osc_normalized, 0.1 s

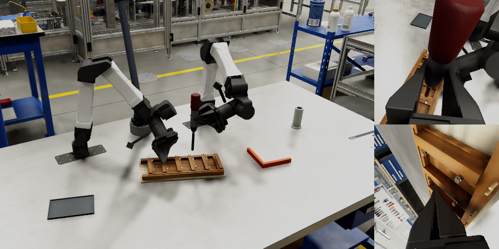R 326 -61 44, 82 6 -57, -57 12 -81, 0. L 351 61 217, -13 -93 -33, -99 15 -2, 29. Camera 1417 -640 873, -75 47 -48, 52 85 2

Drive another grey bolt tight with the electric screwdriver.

[0.000, 0.000, 0.000, 0.000, 0.000, 0.000, 1.00, 0.052, -0.023, -0.007, 0.014, 0.013, -0.015, 0.49]
